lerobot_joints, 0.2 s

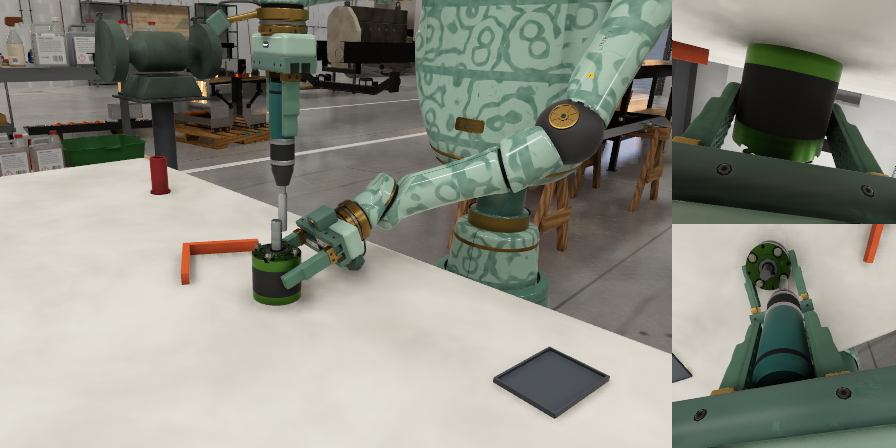R joints 85 14 -82 73 116 -113 109, 533 -56 250, 0 0 -100, -24 -97 0, 35. L joints 41 1 -83 58 -26 -57 -63, 557 -40 42, 91 -17 -37, 18 98 0, 72. Torso joints 382. Base. Camera 1001 544 367, -66 -68 -33, -73 69 3
{"right_j1.pos": 85.0, "right_j2.pos": 13.7, "right_j3.pos": -82.1, "right_j4.pos": 73.3, "right_j5.pos": 116.1, "right_j6.pos": -112.8, "right_j7.pos": 109.5, "right_grip.pos": 32, "left_j1.pos": 40.8, "left_j2.pos": 1.0, "left_j3.pos": -82.9, "left_j4.pos": 57.9, "left_j5.pos": -25.7, "left_j6.pos": -57.5, "left_j7.pos": -63.2, "left_grip.pos": 66, "t1.pos": 381.5, "forward.pos": 0.0, "left.pos": 0.0, "turn_left.pos": 0.0}

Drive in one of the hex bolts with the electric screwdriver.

{"right_j1.pos": 84.2, "right_j2.pos": 13.4, "right_j3.pos": -82.3, "right_j4.pos": 73.0, "right_j5.pos": 115.2, "right_j6.pos": -112.2, "right_j7.pos": 109.1, "right_grip.pos": 0, "left_j1.pos": 40.9, "left_j2.pos": 1.1, "left_j3.pos": -83.0, "left_j4.pos": 58.0, "left_j5.pos": -25.5, "left_j6.pos": -57.3, "left_j7.pos": -63.4, "left_grip.pos": 57, "t1.pos": 381.5, "forward.pos": -0.2, "left.pos": 0.2, "turn_left.pos": 0.0}
